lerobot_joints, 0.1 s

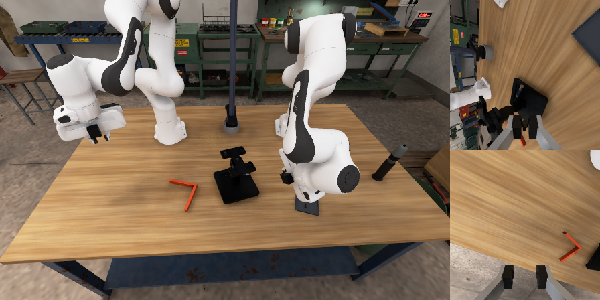R joints -26 -27 1 154 0 53 -50, 399 -521 279, 0 -1 -100, -42 91 -1, 28. L joints 40 27 -28 109 31 91 -65, 505 166 177, -68 -21 -71, 61 37 -70, 8. Camera 991 -105 770, -72 5 -69, 6 100 1
{"right_j1.pos": -26.3, "right_j2.pos": -26.7, "right_j3.pos": 1.1, "right_j4.pos": 154.0, "right_j5.pos": 0.3, "right_j6.pos": 52.5, "right_j7.pos": -50.4, "right_grip.pos": 35, "left_j1.pos": 39.5, "left_j2.pos": 26.9, "left_j3.pos": -27.6, "left_j4.pos": 109.3, "left_j5.pos": 31.0, "left_j6.pos": 90.9, "left_j7.pos": -65.1, "left_grip.pos": 10}

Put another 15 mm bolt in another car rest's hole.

{"right_j1.pos": -26.2, "right_j2.pos": -26.7, "right_j3.pos": 1.0, "right_j4.pos": 154.0, "right_j5.pos": 0.5, "right_j6.pos": 52.5, "right_j7.pos": -50.5, "right_grip.pos": 35, "left_j1.pos": 40.0, "left_j2.pos": 33.4, "left_j3.pos": -29.2, "left_j4.pos": 99.4, "left_j5.pos": 36.1, "left_j6.pos": 104.0, "left_j7.pos": -44.8, "left_grip.pos": 7}
